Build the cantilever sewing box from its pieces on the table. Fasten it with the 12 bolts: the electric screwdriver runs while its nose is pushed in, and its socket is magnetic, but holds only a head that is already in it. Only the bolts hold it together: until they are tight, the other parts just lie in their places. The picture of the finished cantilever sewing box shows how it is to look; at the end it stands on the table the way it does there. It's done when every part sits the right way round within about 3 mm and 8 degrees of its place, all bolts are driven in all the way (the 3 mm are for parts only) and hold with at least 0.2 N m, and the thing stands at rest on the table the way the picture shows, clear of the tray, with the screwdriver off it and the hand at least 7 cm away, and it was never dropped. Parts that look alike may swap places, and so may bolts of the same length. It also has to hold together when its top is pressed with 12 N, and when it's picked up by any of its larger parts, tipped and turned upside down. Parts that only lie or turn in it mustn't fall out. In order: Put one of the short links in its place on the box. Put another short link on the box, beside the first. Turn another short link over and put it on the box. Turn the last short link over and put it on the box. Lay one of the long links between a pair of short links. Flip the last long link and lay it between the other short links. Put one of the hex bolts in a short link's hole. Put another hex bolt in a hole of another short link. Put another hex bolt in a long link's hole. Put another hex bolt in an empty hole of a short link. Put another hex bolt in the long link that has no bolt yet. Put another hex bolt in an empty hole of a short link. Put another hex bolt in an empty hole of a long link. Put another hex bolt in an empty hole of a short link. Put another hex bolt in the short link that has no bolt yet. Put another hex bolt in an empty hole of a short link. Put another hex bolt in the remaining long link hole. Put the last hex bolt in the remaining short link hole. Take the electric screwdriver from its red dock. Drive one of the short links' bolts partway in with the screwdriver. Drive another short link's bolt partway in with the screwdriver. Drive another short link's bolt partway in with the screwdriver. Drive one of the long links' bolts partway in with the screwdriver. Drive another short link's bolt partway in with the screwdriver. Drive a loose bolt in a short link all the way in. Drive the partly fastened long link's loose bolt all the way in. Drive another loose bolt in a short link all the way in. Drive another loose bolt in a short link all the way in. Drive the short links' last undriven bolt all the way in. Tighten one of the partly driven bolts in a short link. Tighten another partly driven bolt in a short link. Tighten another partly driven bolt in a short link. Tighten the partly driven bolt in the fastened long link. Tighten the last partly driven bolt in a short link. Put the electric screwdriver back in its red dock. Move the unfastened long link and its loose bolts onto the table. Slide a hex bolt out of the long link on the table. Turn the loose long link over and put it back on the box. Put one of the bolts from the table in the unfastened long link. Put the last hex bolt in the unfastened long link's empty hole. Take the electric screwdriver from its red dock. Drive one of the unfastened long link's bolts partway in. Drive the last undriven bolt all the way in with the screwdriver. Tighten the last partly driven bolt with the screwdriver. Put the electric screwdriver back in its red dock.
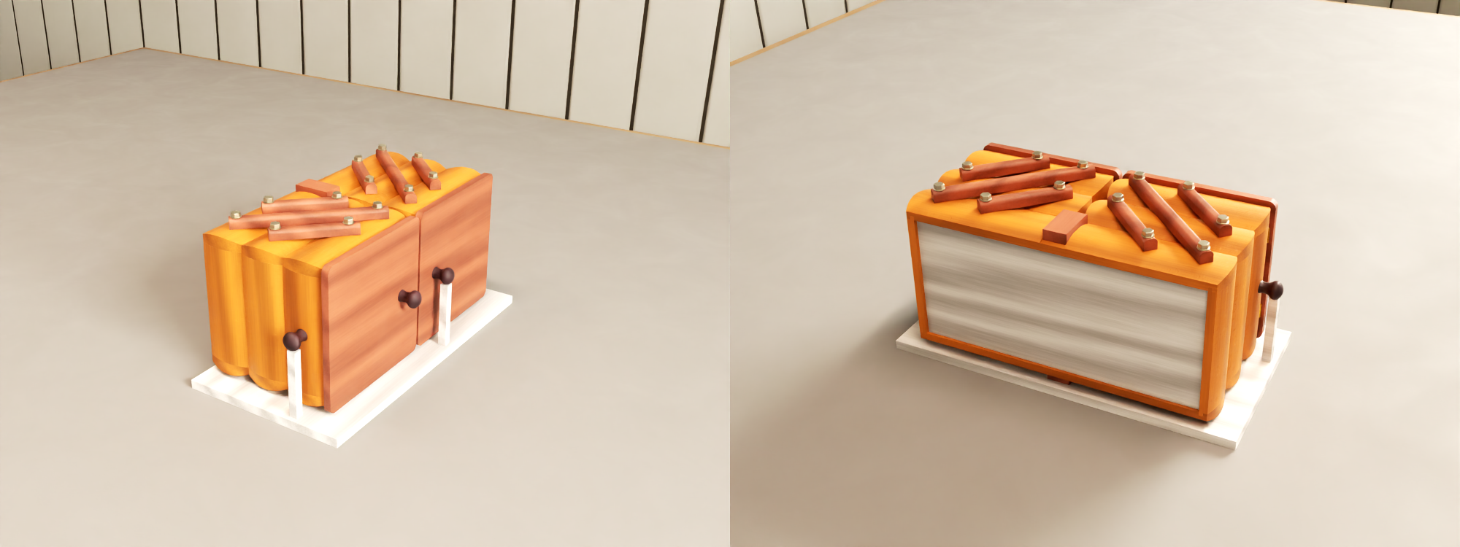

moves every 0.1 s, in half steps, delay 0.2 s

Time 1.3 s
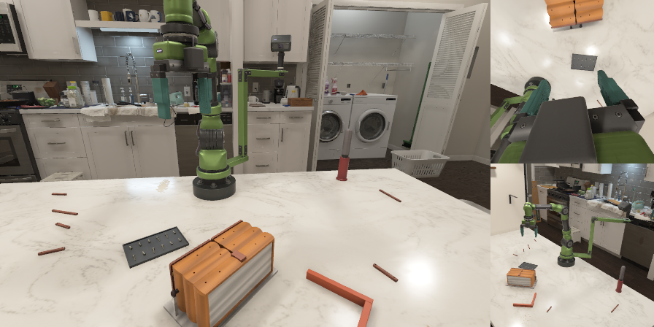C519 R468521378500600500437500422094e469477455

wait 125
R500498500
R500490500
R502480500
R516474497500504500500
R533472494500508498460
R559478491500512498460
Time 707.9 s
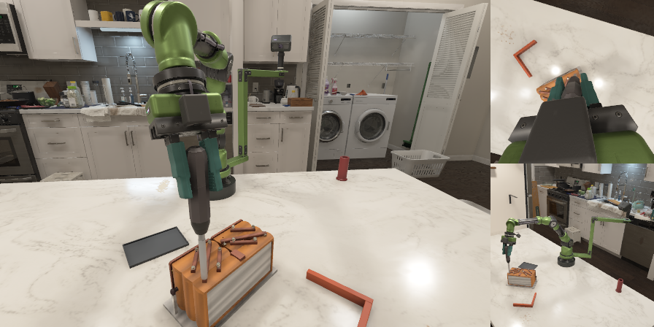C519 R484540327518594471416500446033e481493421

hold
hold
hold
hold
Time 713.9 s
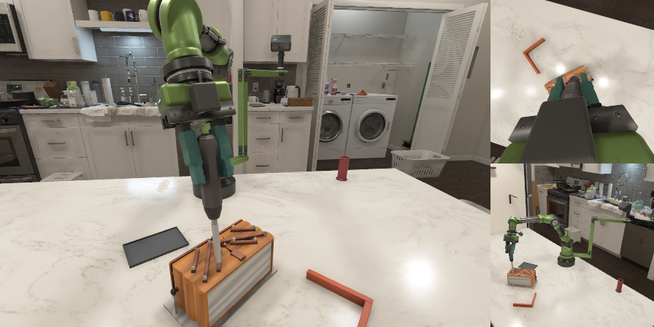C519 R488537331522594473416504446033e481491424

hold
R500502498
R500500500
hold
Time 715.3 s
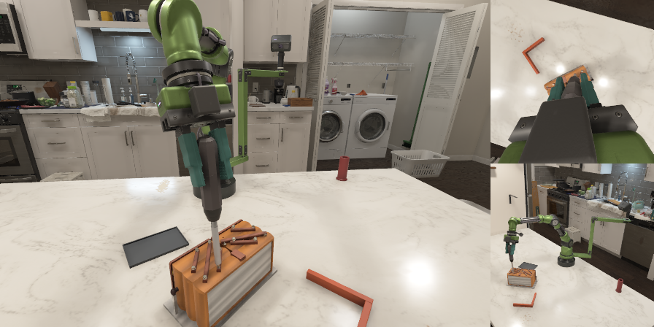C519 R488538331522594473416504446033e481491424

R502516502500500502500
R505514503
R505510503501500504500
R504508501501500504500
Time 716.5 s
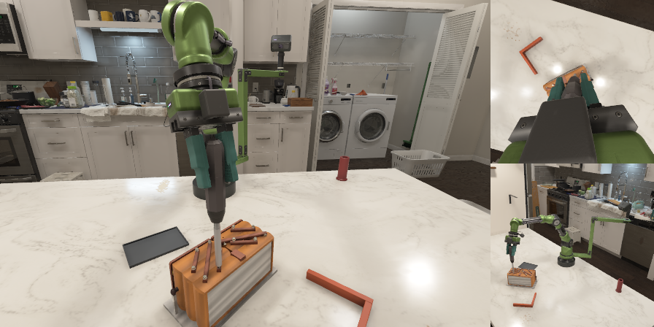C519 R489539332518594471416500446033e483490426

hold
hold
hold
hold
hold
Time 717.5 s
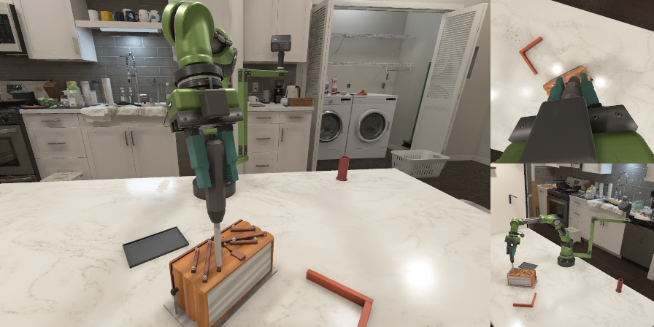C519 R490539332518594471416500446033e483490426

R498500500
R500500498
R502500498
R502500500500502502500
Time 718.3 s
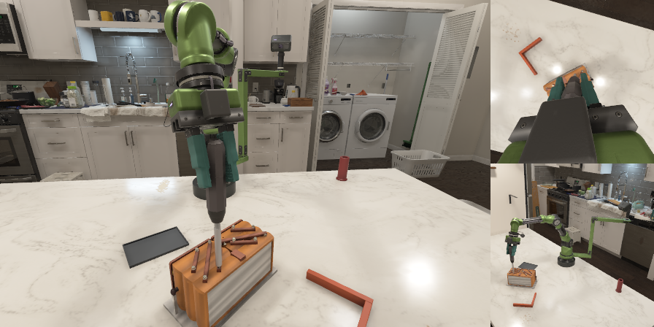C519 R490539332517594470415499448033e484490427

R496502499502502500500
hold
R500506500500502502500
R502508502
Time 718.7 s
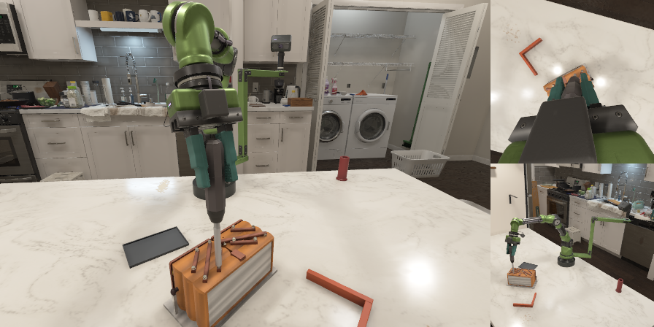C519 R489539332518594470414500449033e483489427

R502512500
R500512500
hold
hold
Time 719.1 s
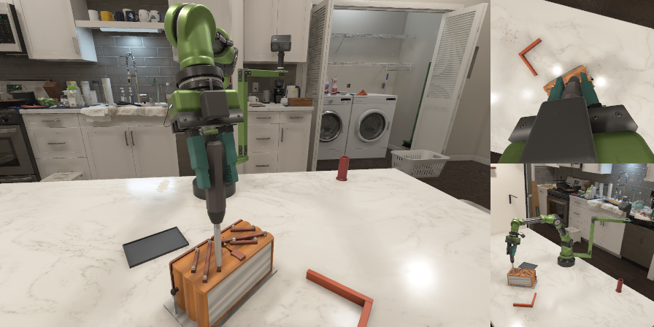C519 R489540332517594470414500449033e484489427

R498510500
hold
hold
R500510498
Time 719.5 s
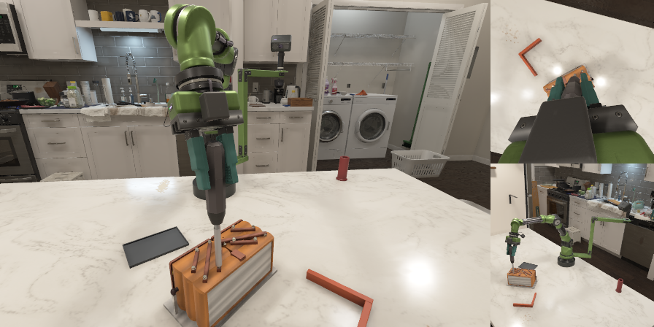C519 R489540332517594470414500449033e484489427

R500510500
hold
hold
R500510500
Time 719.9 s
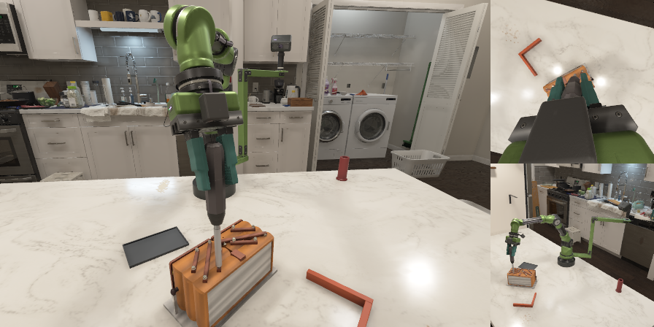C519 R489540332517594470414500449033e484489427

hold
hold
R500510500
hold
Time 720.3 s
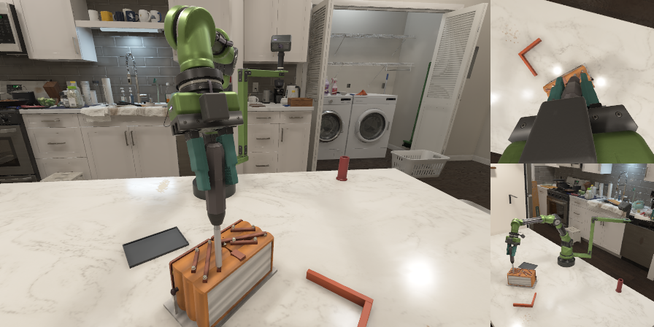C519 R489540332517594470414500449033e484489427

hold
hold
hold
hold
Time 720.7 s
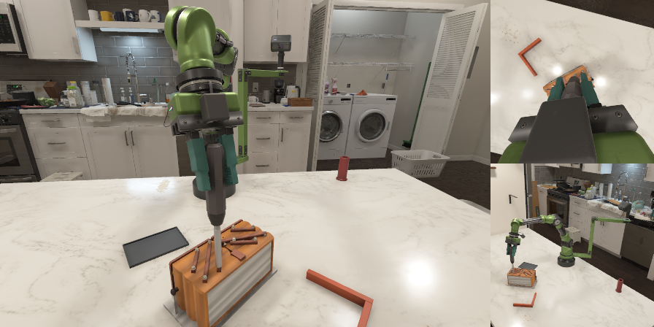C519 R489540332517594470414500449033e484489427

R500510500
hold
hold
hold
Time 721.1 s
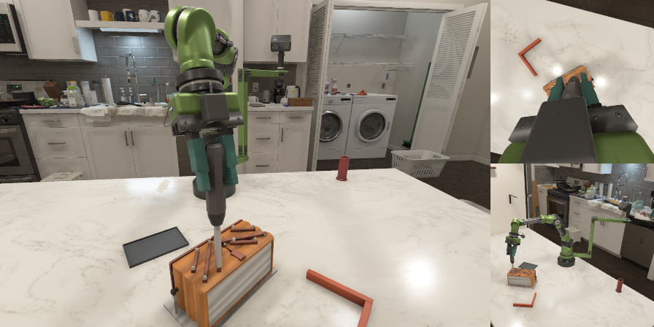C519 R489540332517594470414500449033e484489427

hold
hold
hold
hold
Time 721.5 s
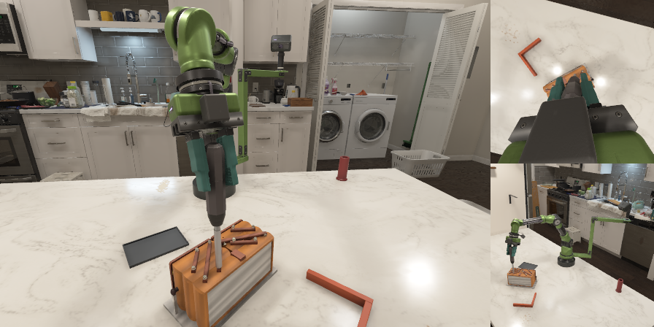C519 R489541332517594470414500449033e484489427

hold
hold
hold
hold
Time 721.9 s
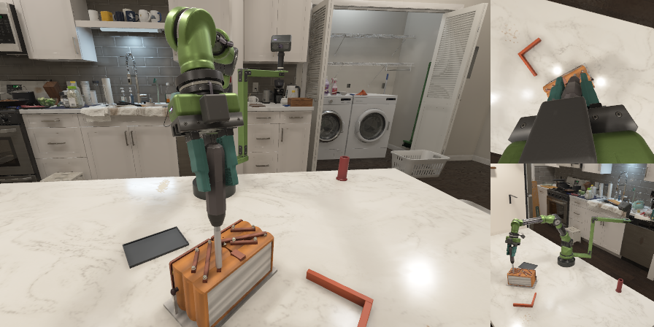C519 R489541332517594470414500449033e484489427

R500508500
hold
hold
R500508500
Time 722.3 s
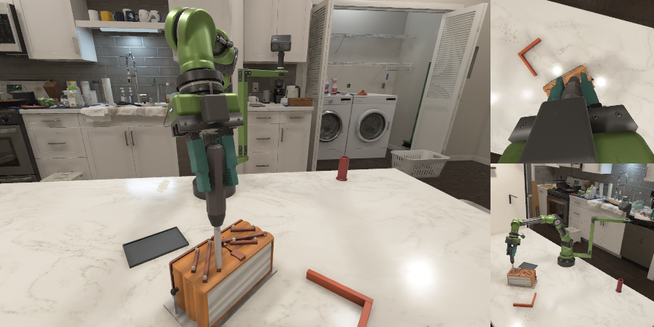C519 R489541332517594470414500449033e484489427

hold
hold
R500508500
R500510500
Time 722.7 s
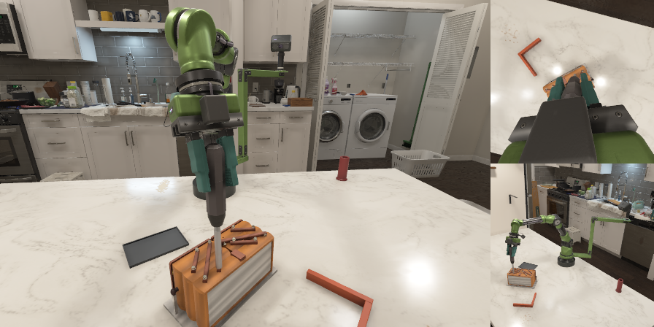C519 R489541332517594470414500449033e484489427

hold
hold
hold
hold
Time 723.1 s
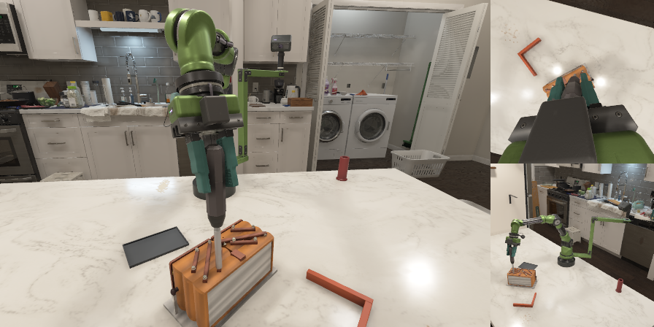C519 R489541332517594470414500449033e484489427

hold
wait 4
R500506500
R500500500
R500498500
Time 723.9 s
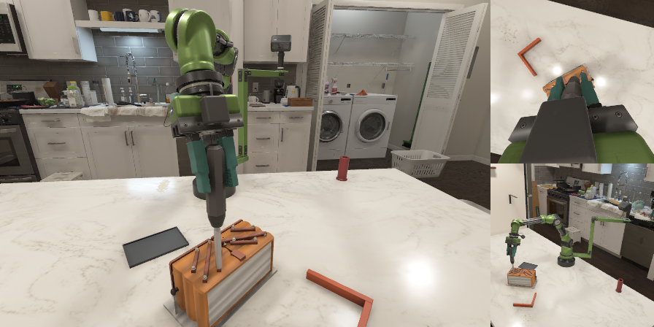C519 R489541332517594470414500449033e484489427

R500500502502494500500
R500498502500492500500
R500490502
R500488500
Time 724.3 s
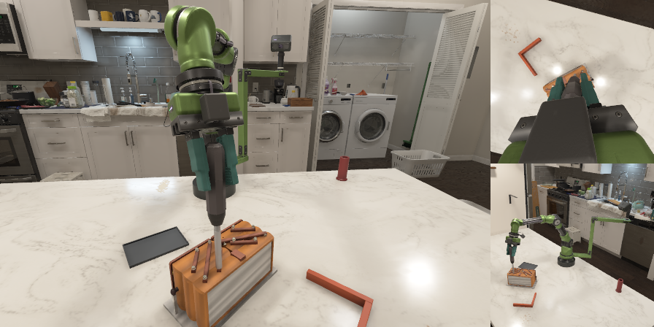C519 R489540332518594470415500448033e484489427

R500488500
hold
hold
hold
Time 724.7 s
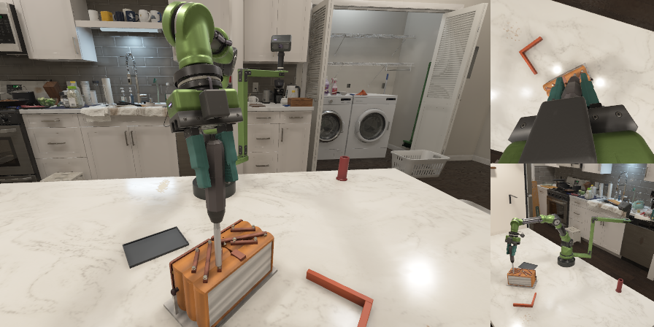C519 R489539332518594471416500446033e483489427

hold
hold
hold
hold
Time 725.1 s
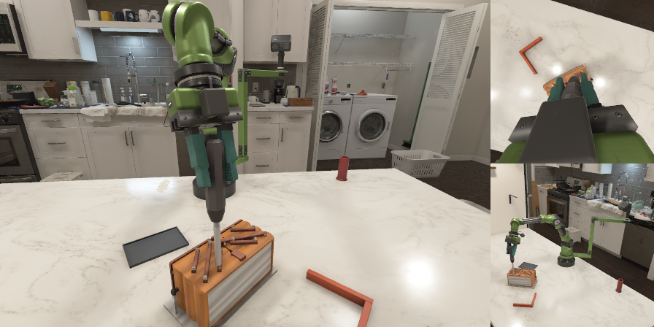C519 R489539332518594471416499446033e483489427

hold
hold
hold
hold
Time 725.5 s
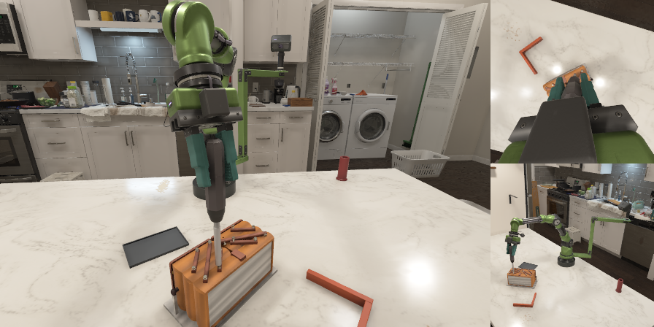C519 R489539332518594471416499446033e483489427

hold
hold
hold
hold
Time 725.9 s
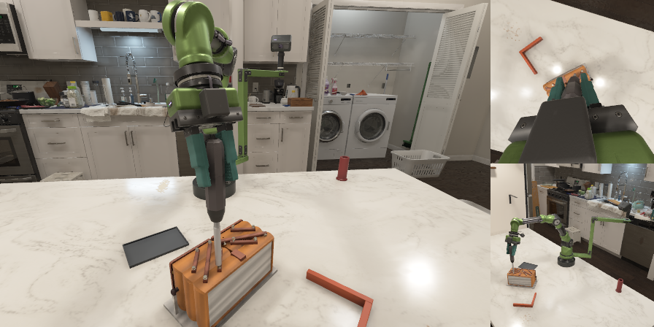C519 R489539332518594471416499446033e483489427

hold
hold
hold
hold
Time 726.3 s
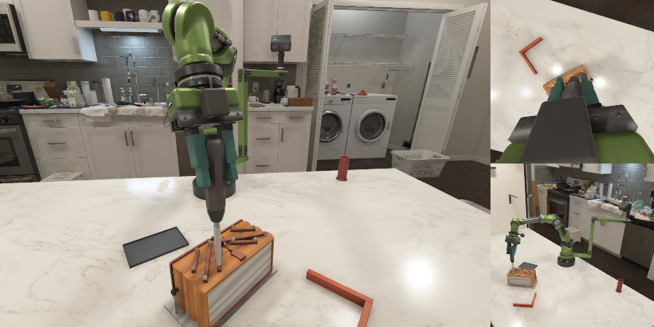C519 R489539332518594471416499446033e483489427

hold
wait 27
R500494500
R500490500
R501484508502500500500
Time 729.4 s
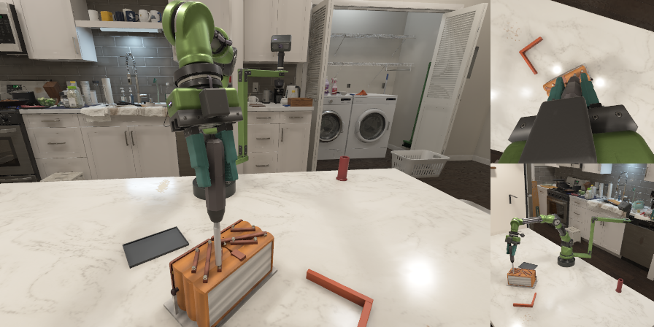C519 R489539332518594471416500446033e483489427

R506478519
R513478538502500500500
R519486558504500497500
R517496560504500497500
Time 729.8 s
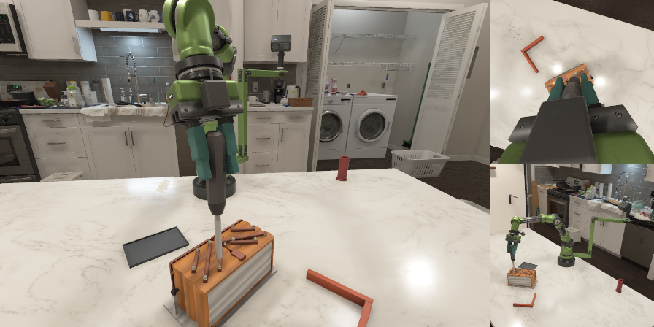C519 R490535335518594471416500446033e483487431

R516506552504500499500
R510510533
R505510515
R501508506
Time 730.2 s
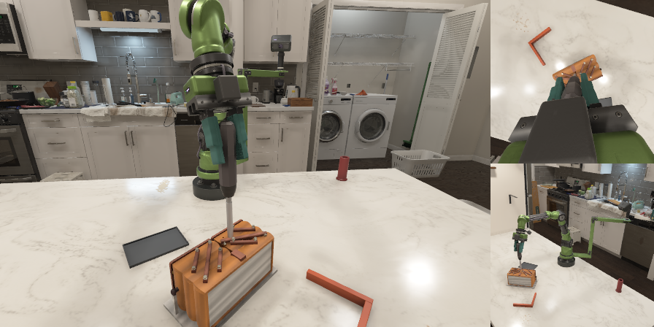C519 R494535346519594473416502446033e482482439

R500506502
R500504500
R500502500
R498502500
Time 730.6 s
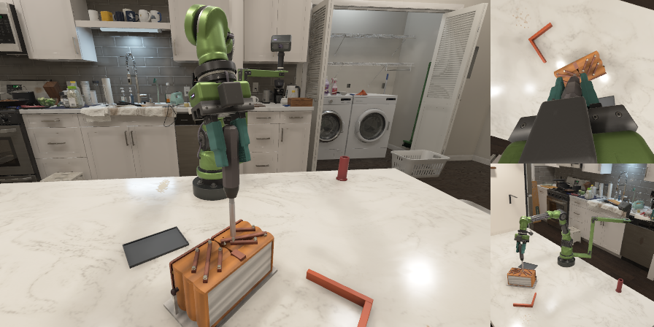C519 R494537348519595474416502446033e482482441

hold
R500500500
hold
hold
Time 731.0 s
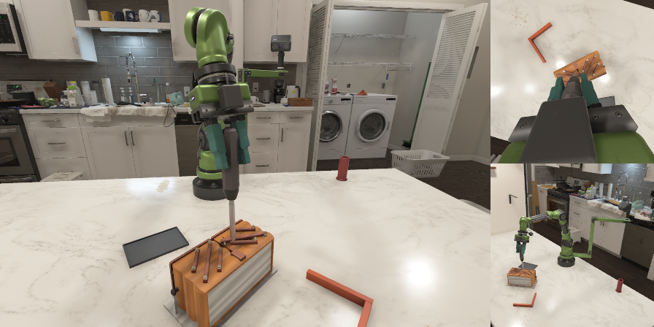C519 R494538348519595474416502446033e482482441

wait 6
R498502502
R499506504
R500510502
R500514500
R500514502
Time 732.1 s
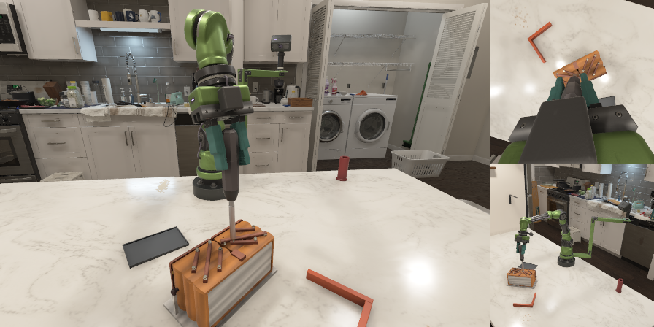C519 R494539349520594474416503447033e481481442

R503512504
R503510504498500502500
R503508506496500503500
R503504506496500503500
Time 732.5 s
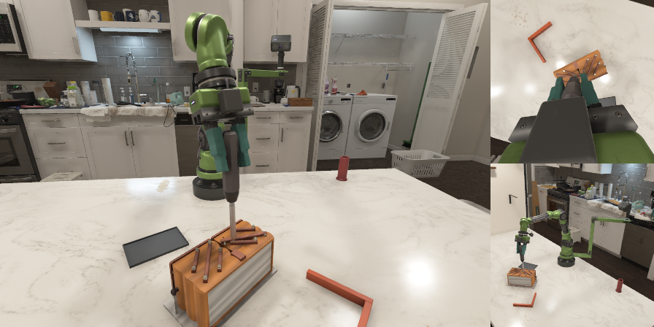C519 R495539349520594473416503447033e481481442

R503500506498500502500
R503498504
R500500502
hold
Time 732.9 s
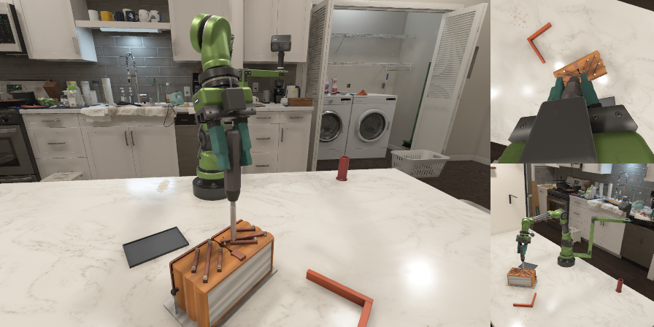C519 R495539350518594471415500447033e481480444

hold
hold
hold
hold
hold
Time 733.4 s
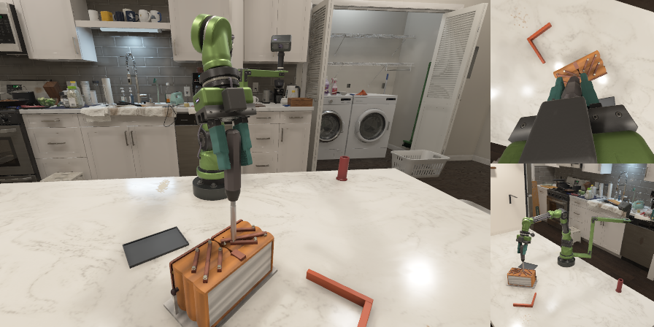C519 R495539350518594471415499447033e481480445

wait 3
R500500502
hold
R498500502
hold
R498500498
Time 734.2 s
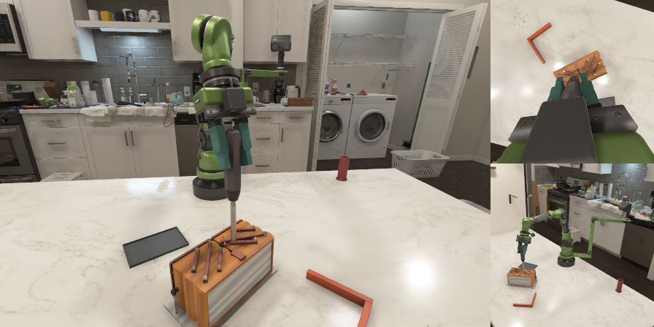C519 R495539350518594470416499446033e481480445

R500500498502502502500
R502500500
R502500502500502500500
R501502504500502500500
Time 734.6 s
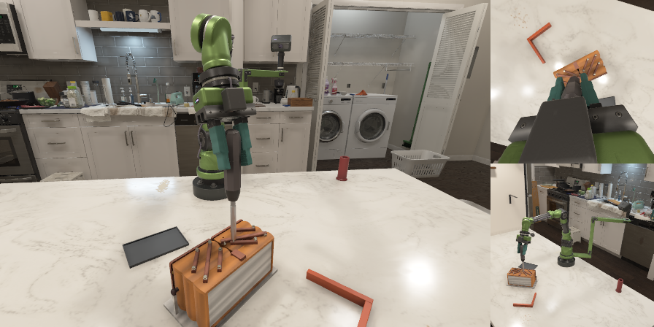C519 R495539350518594471415499447033e481480444

hold
R496502503
R496502501502502500500
R497502496
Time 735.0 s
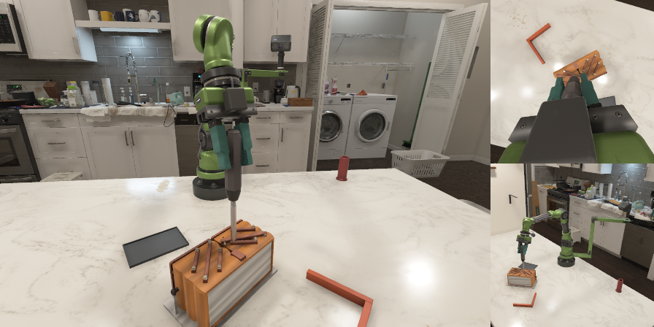C519 R495539350517594470415499448033e481480445

R499504496502502502500
R500506498
R500508502
R502510502500502500500
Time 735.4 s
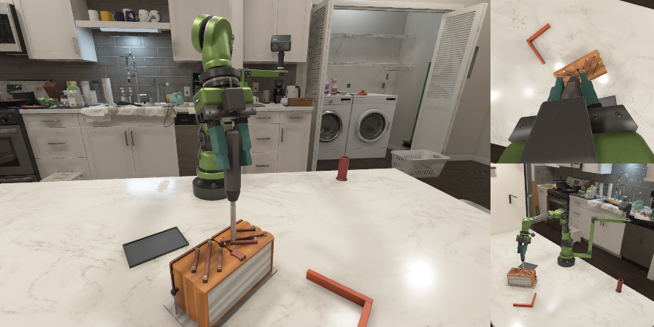C519 R495539350517594470414500449033e481480445

R502512500
hold
R500510500
hold
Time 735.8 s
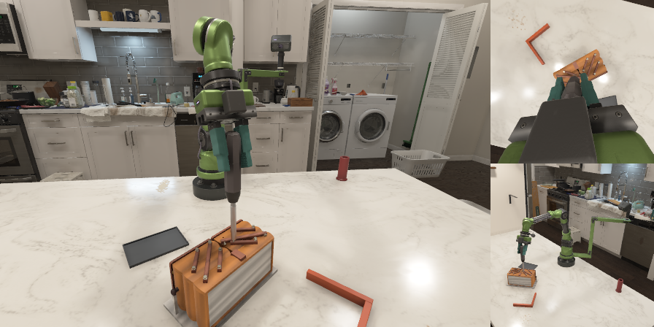C519 R495540350517594470413499450033e481480445

hold
R500508500
hold
hold
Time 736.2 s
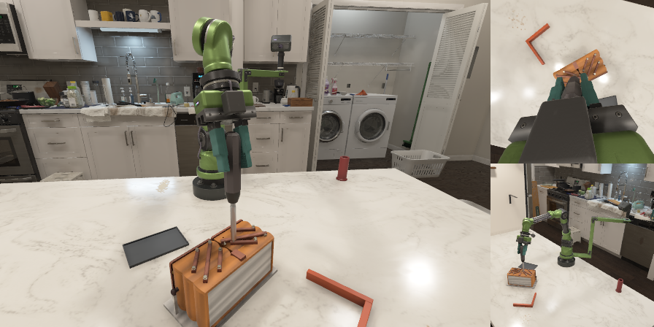C519 R495540350517594470413500450033e481480445

hold
hold
hold
hold
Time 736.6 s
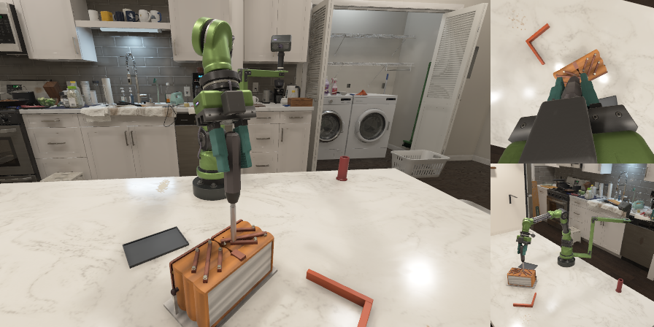C519 R495540350517594470413500450033e481480445

hold
hold
R502508500
hold
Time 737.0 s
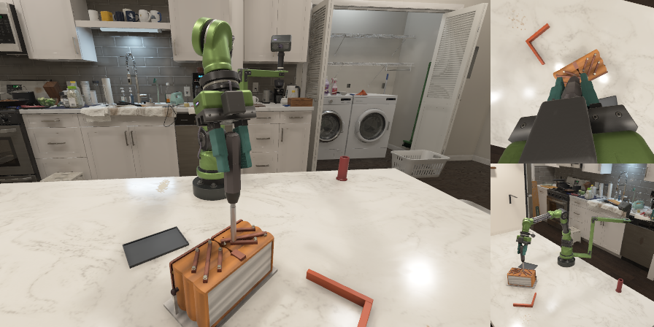C519 R495540350517594470413500450033e481480445

hold
hold
R500508502
hold
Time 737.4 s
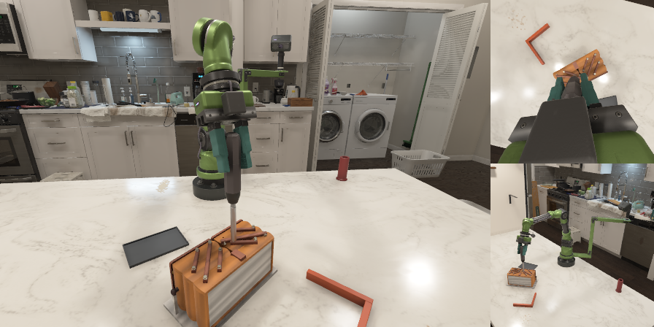C519 R495540350517594470413500450033e481480445

hold
hold
R500510500
hold
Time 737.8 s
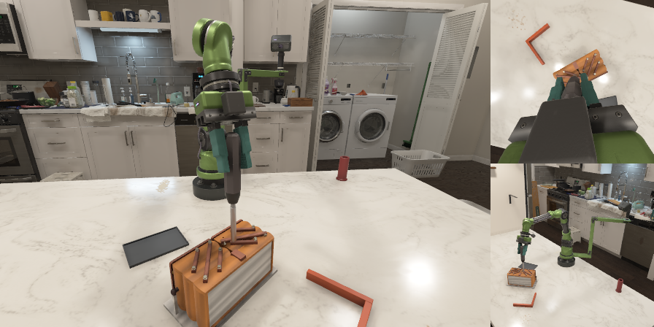C519 R495540350517594470413500450033e481480445

hold
hold
hold
hold
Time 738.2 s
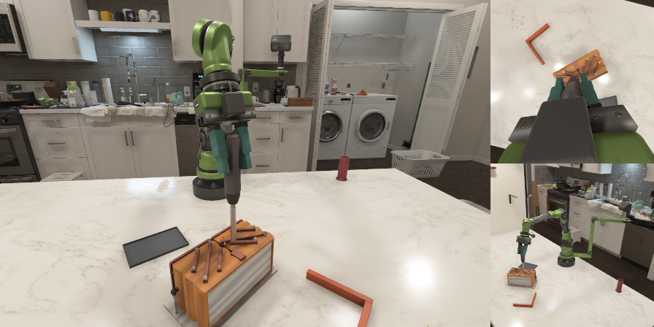C519 R495541350517594470413500450033e481480445

hold
hold
hold
R500508500
